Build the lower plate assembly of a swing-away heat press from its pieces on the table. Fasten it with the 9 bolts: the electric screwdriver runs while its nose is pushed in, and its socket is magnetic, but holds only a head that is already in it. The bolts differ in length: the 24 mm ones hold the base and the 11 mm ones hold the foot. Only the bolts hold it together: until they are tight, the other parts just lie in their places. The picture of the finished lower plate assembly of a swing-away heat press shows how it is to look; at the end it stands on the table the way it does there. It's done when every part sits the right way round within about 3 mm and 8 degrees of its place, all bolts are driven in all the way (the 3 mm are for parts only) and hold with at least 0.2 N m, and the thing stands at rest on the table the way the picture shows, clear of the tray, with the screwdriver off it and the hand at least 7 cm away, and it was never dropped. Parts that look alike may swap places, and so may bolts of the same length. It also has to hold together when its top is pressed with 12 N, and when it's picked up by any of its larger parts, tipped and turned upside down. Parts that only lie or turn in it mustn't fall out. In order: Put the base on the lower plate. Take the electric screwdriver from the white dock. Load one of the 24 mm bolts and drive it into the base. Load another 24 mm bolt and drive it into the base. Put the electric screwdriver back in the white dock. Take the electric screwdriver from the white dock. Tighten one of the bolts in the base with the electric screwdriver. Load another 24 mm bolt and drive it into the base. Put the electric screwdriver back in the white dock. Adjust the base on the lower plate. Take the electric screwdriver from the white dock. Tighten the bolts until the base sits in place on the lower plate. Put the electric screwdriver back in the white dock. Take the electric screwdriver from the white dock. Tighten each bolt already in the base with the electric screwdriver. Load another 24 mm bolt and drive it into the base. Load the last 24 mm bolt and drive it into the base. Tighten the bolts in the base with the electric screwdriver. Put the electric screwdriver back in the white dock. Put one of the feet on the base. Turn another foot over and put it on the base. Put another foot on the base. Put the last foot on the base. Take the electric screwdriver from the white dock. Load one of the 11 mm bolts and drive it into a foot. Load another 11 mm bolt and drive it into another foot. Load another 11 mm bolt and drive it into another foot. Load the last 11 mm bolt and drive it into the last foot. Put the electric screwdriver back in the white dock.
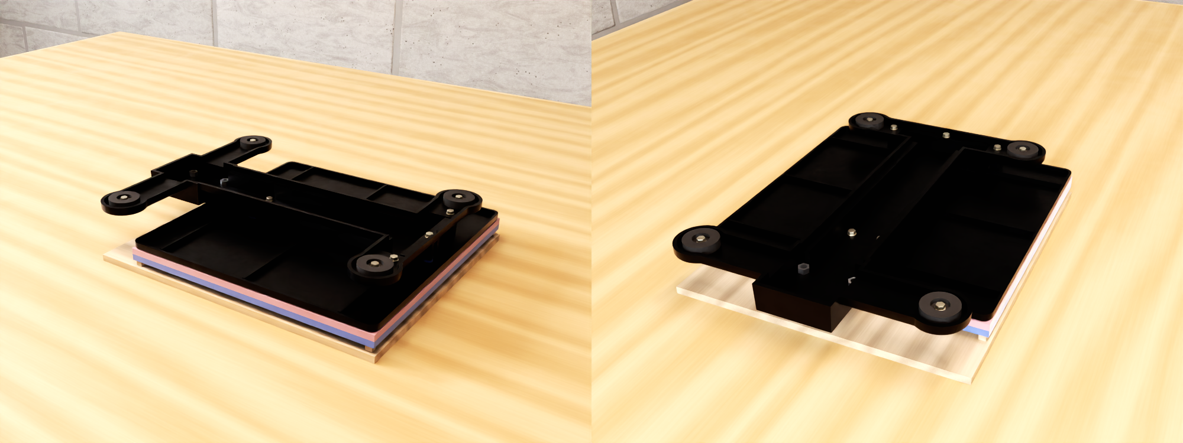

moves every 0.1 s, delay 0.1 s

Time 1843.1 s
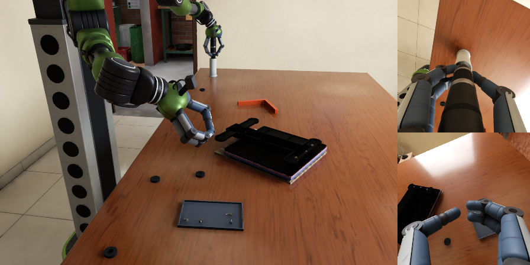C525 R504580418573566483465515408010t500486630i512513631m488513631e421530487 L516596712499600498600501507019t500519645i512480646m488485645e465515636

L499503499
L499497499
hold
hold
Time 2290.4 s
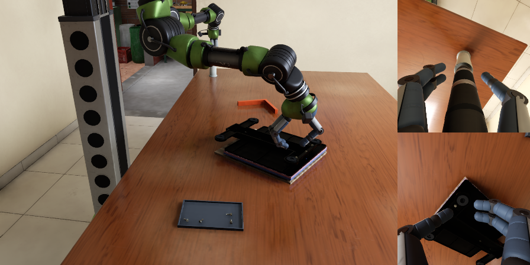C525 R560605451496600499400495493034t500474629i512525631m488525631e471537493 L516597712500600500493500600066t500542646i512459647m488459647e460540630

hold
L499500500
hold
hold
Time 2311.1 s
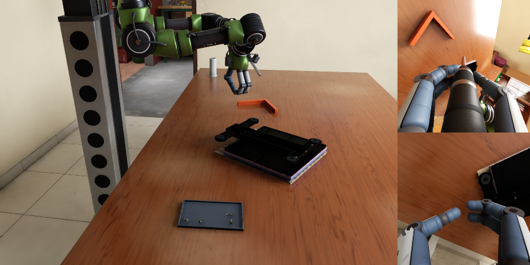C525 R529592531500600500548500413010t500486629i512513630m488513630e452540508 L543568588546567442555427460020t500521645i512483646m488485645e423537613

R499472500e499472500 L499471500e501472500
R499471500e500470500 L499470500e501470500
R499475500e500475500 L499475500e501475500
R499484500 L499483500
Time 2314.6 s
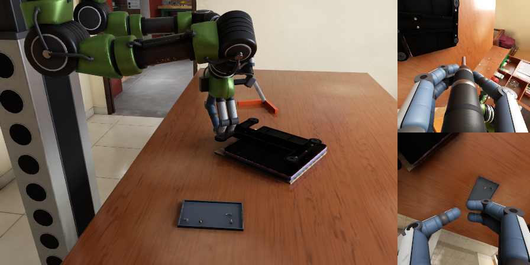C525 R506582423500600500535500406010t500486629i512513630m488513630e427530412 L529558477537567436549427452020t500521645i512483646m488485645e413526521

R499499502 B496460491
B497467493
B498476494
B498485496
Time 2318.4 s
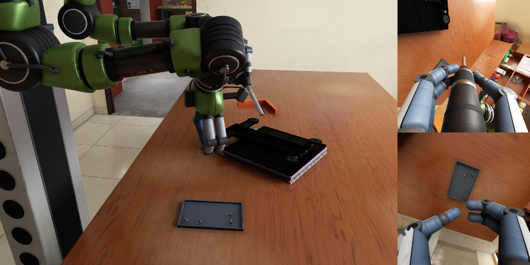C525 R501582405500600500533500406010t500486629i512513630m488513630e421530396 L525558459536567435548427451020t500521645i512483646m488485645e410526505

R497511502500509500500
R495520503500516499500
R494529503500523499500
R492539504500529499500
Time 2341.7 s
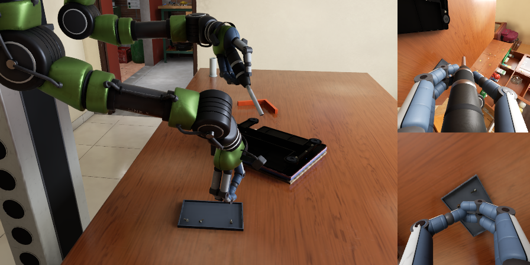C525 R514614409504600494450497413000t500496628i512504630m488504630e421530397 L525558459536567434547427451020t500521645i512483646m488485645e410526505

R513483511502465481500
R513484511503464479500
R514484511505464476500
R514484511506465474500
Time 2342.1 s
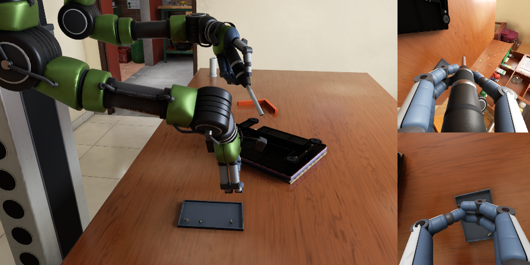C525 R519609413526597503486506401000t500496628i512504630m488504630e420530396 L525558459536567435548427451020t500521645i512483646m488485645e410526505

R515484511508467473500
R515484511509469471500
R516483511511471470500
R516484511512472468500
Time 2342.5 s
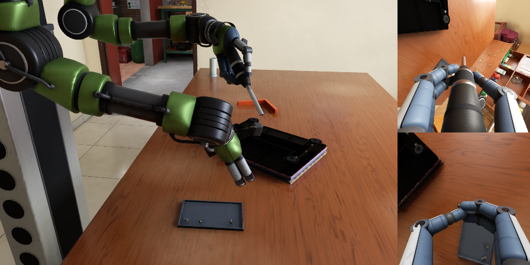C525 R524605416545587521520513403000t500496628i512504630m488504630e421530396 L525558459536567435547427451020t500521645i512483646m488485645e410526505

R517484511515475467500
R516485511516477467500
R516485512517481469500 L497501500
R515485513517484472500t500502499 L495503500
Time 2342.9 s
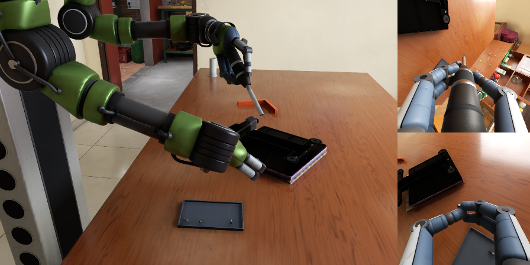C525 R530599421563559551553516416000t500496628i512504630m488504630e429529394 L525558459536567435547427451020t500521645i512483646m488485645e410526505

R513487515515488478500 L493507500
R511488517512492484500t500503499i500498499m500497499 L492510498
R508490517508495490500t500501499i500499499m500498499 L492513496
R505492516505497494500t500501500 L492516493500501499500
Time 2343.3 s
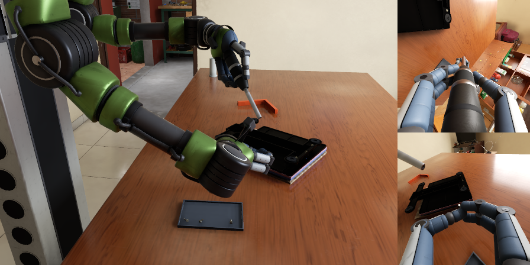C525 R534595426566537565564515425000t500497628i512504630m488504630e440527391 L523561458536567435547427451020t500521645i512483646m488485645e409526505

R503495512m500497499 L494517491
R502497509 L495516489
L497514489500500500500
Ri500498499 L498511490
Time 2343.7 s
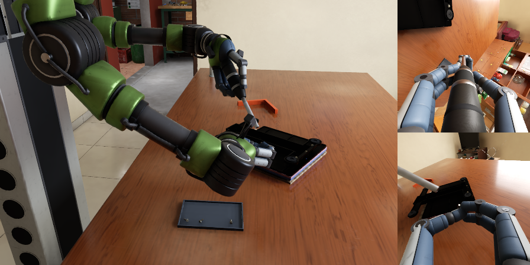C525 R535594429566534566566515426000t500497628i512504630m488504631e441527392 L522566455536566434547426451020t500521645i512483646m488485645e409526507

L499508492
L499505495
Rt500502499 L499502497
hold
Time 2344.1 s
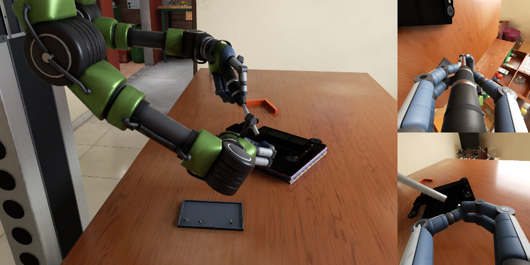C525 R535594430566534567566515426000t500497628i512503630m488504631e442527392 L522568453536566434547426451020t500521645i512483646m488485645e410526508

hold
L499499500
hold
hold
hold
hold
hold
hold
Lt500469485
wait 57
Li500528486
L499499500504508492500
L499499500511520481500
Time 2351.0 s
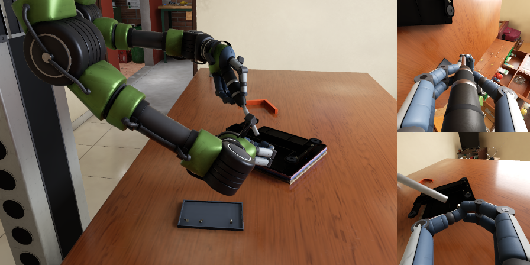C525 R535594430566534567566515426000t500497628i512503630m488504631e442527392 L522569453536566434547426451020t500521645i512483646m488485645e410526508

L500499501517531470500
L500499501520537464500
L499499501521540461500
L499499501522542461500
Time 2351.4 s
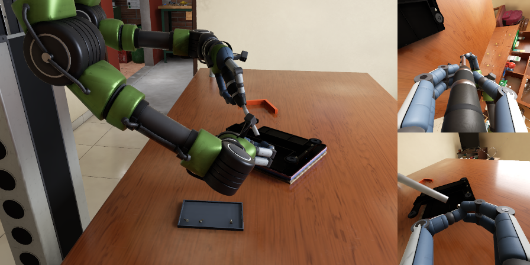C525 R535594430566534566566515426000t500497628i512503630m488504631e442527392 L522569453536567435506429430020t500521645i512483646m488485645e417528506

L499499501522542460500
L499498501522542460500
L499498500522542460500
L499498500523542461500
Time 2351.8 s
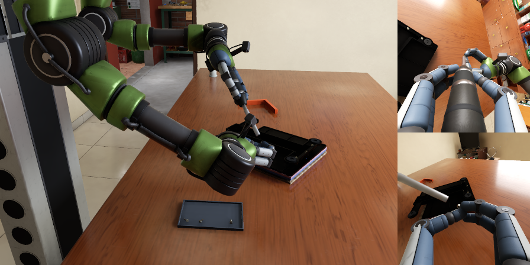C525 R535594430566534566566515426000t500497628i512503630m488504631e441527392 L522569453536567435448457427020t500521645i512483646m488485645e426530505

L499498500523542461500
L499498500523542461500
L499498500523542461500
L499498500523542461500
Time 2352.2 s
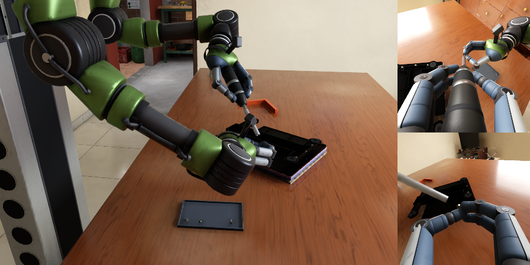C525 R535594430566534566566515426000t500497628i512503630m488504631e441527392 L522569453536568436411503454020t500521645i512484646m488485645e432530505

L499498500522542461500
L499498500522542460500
L499498500522542460500
L498498500523542460500
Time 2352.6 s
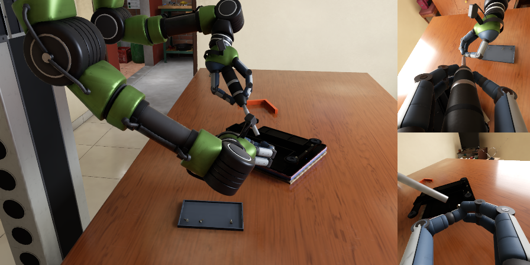C525 R535594430566534567566515426000t500497628i512503630m488504631e441527392 L522569453536568436412548501020t500521645i512484646m488485645e433530506

L498498500523541460500
L498498500523541460500
L498498500519533468500
L498498501512522479500
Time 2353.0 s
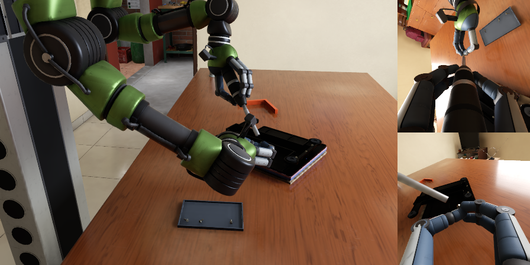C525 R535594430566534567566515426000t500497628i512503630m488504631e441527392 L522569453537568436450572548020t500521645i512484646m488485645e429530508

hold
Li500527487
hold
L499499500
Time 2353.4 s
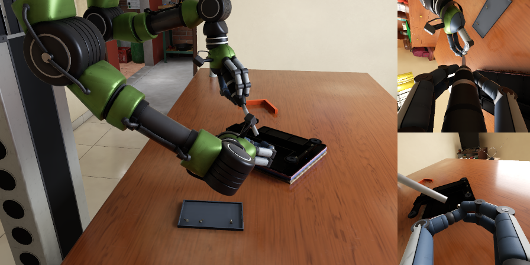C525 R535594430566534567566515426000t500497628i512503630m488504631e441527392 L522568453536568436467574559020t500521645i512484646m488485645e427530508

hold
hold
hold
hold
hold
hold
hold
hold
hold
hold
hold
hold
hold
hold
hold
hold
hold
hold
hold
hold
hold
hold
hold
hold
hold
Lt500468484
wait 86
L499500499
L500502495
L501504492
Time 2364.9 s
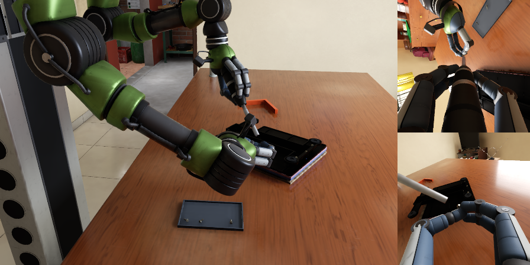C525 R535594430566534567566515426000t500497628i512503630m488504631e441527392 L522569453537568436467574559020t500521645i512484646m488485645e428530508

L502506491
L503505492
R499499500 L502505494
L501503496
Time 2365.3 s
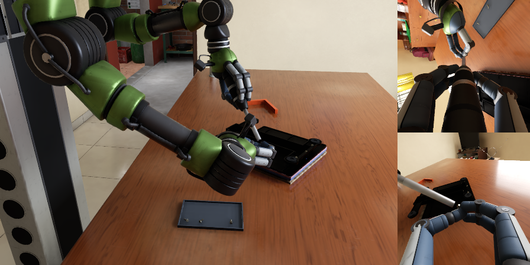C525 R535594430566534566566515426000t500497628i512503630m488504631e441527392 L523571450537568436467573559020t500521645i512484646m488485645e429530508

L500502498
L500501499499498502500
L499500499497494506500
L499500499493486513500
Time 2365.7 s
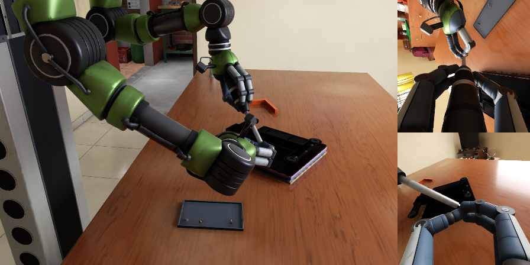C525 R535594430566534566566515426000t500497628i512503630m488504631e441527392 L524572450537568436466574559020t500521645i512484646m488485645e430530508

L500500499488476523500
L500500500483468531500
L500499500480463536500
L499500501479462538500
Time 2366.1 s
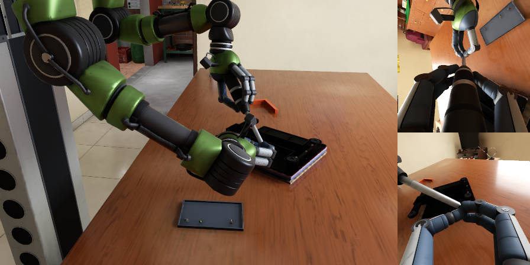C525 R535594429566534567566515426000t500497628i512504630m488504631e441527392 L524572449537568437437568536020t500521645i512484646m488485645e432530506

L499499501479461539500
L499500501479461539500
L499500501479461539500
Rt500502499i500497498m500496498 L499500501478461539500
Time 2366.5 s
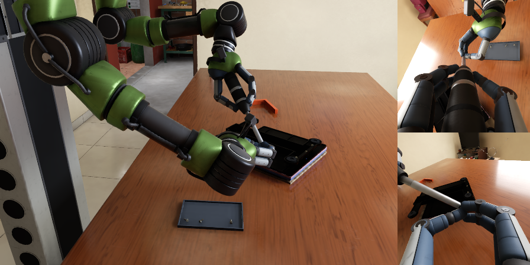C525 R535594430566534567566515426000t500497628i512504630m488504631e441527392 L524572449536568436407534484020t500521645i512484646m488485645e436530505

Rt500501500i500499499m500498499 L499500501478460539500
L498500501478460539500
Rt500504498i500496498m500496498 L498500501478460539500
Rt500501500i500498499m500498499 L498499501478460539500
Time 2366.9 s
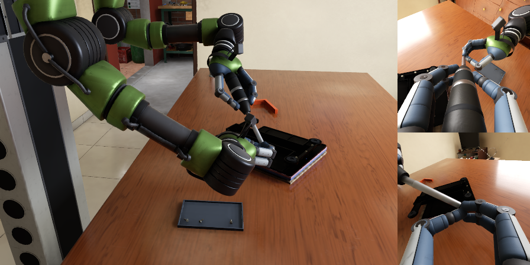C525 R535594430566534567566515426000t500497628i512504631m488504631e441527392 L524572450535568436419488442020t500521645i512484646m488485645e433530505

L498499500478461539500
Rt500504498i500496498m500495498 L498499500478461539500
Ri500496497 L498499500478461539500
L498500500479460539500
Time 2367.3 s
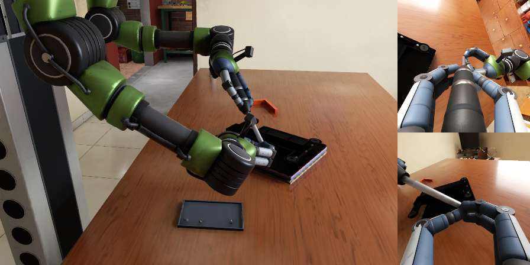C525 R535594430566534567566515426000t500497628i512504631m488504631e441527392 L524572449535567435463446425020t500521645i512483646m488485645e426530506

L498499500479460539500
L498499500479460539500
Ri500495497 L498499499478460539500
L498500499483469530500
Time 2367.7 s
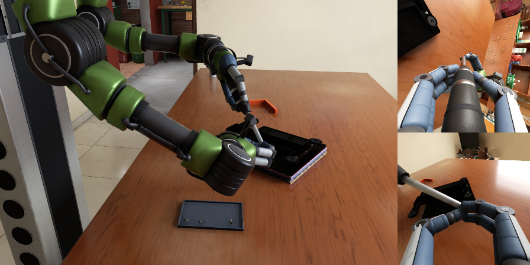C525 R535594430566534567566515426000t500497628i512504631m488503631e441527392 L524572449535567434522426436020t500521645i512483646m488485645e417528507

L498500499492485514500
L499500499500499500500
Rt500502499i500497498m500497498 L499500499504506494500
L499500500504506494500
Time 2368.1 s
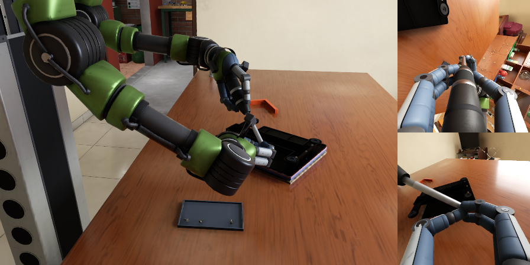C525 R535594429566534567566515426000t500497628i512503631m488503631e442526392 L524572449535566434536425444020t500521645i512484646m488485645e415528508

L499500500
hold
hold
hold
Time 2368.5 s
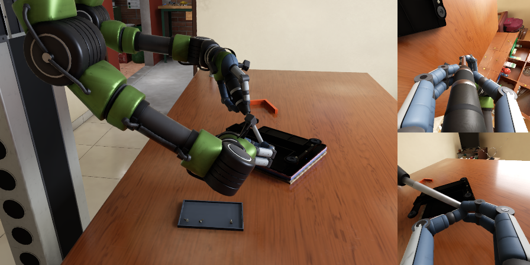C525 R535594430566534567566515426000t500497628i512503631m488504631e442527392 L524572449535566434532425442020t500521645i512484646m488485645e415528508

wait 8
R499499500
R499500499
Rt500501500i500498499m500497499
R500501498
R500501498m500498499
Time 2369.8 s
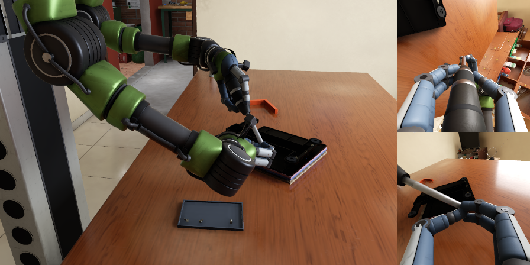C525 R535594429566534567566515426000t500497629i512503631m488504631e442526392 L524573449535566434532425442020t500521645i512484646m488485645e416528508

R501502498t500498501i500501500m500500499
R501502498
R501503497
R501503497i500500499
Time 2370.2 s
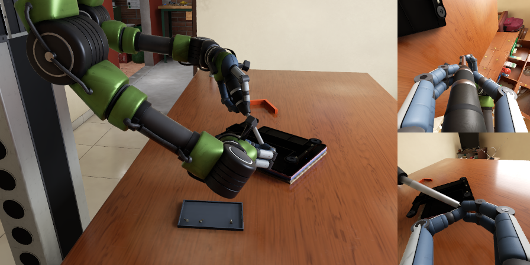C525 R536595429566534567566515426000t500495629i512504631m488505631e443526391 L524573449535567434532425442020t500521645i512483646m488485645e416528508

R501502498i500499499
R501502498
hold
R500501499
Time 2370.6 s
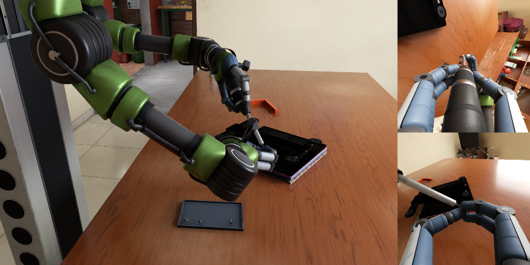C525 R536596428566534567566515426000t500495629i512504631m488505631e445525391 L524573449535567434532425442020t500521645i512483646m488485645e416528508

hold
L499498500
hold
hold
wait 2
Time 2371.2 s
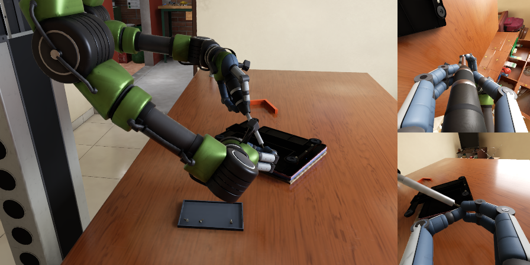C525 R537596428566534567566515426000t500495629i512504631m488505631e446525390 L524573449535567434532425442020t500521645i512483646m488485645e416528508

hold
hold
hold
hold
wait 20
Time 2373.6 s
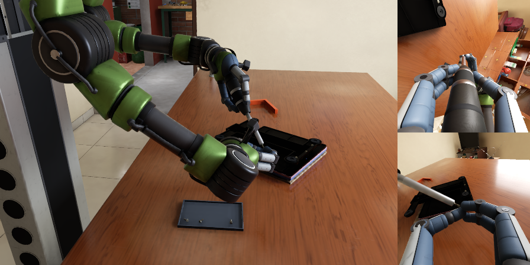C525 R537597428566534567566515426000t500495629i512504631m488505631e446525390 L524573449535567434532425442020t500521645i512483646m488485645e416528508

hold
hold
hold
hold
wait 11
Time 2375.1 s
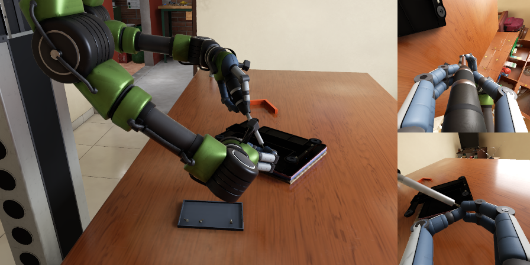C525 R537597428566534567566515426000t500495629i512504631m488505631e446525390 L524573449535567434532425442020t500521645i512483646m488485645e416528508

hold
hold
hold
hold
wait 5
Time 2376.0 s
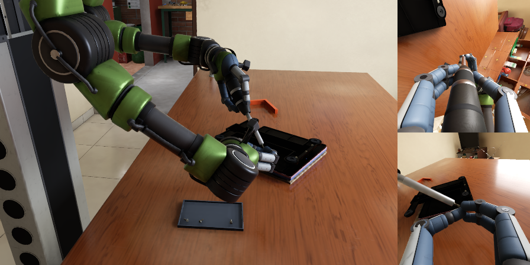C525 R537597428566534567566515426000t500495629i512504631m488505631e446525390 L524573449535567434532425442020t500521645i512483646m488485645e416528508

hold
hold
hold
hold
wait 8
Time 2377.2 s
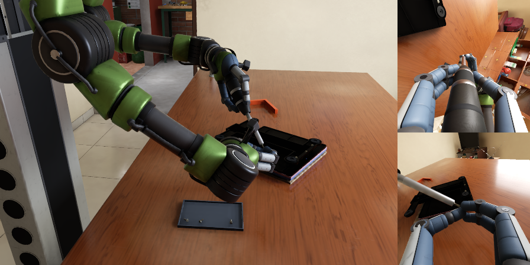C525 R537597428566534567566515426000t500495629i512504631m488505631e446525390 L524573449535567434532425442020t500521645i512483646m488485645e416528508

hold
hold
hold
hold
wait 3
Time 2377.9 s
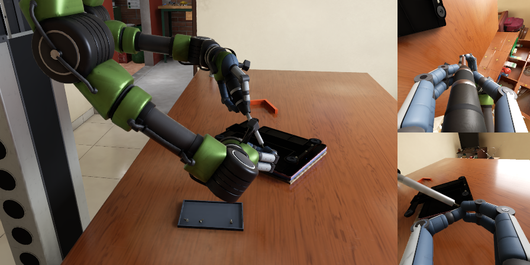C525 R537597428566534567566515426000t500495629i512504631m488505631e446525390 L524573449535567434532425442020t500521645i512483646m488485645e416528508

hold
hold
hold
hold
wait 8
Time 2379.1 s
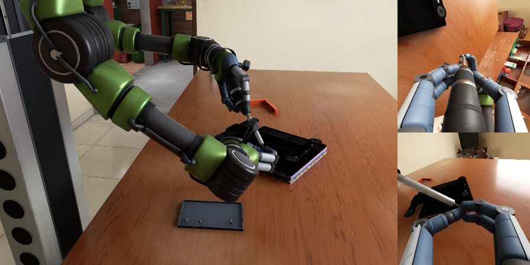C525 R537597428566534567566515426000t500495629i512504631m488505631e446525390 L524573449535567434532425442020t500521645i512483646m488485645e416528508

hold
hold
hold
hold
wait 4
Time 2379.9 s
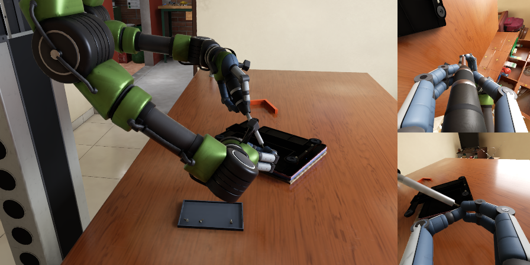C525 R537597428566534567566515426000t500495629i512504631m488505631e446525390 L524573449535567434532425442020t500521645i512483646m488485645e416528508

hold
hold
hold
hold
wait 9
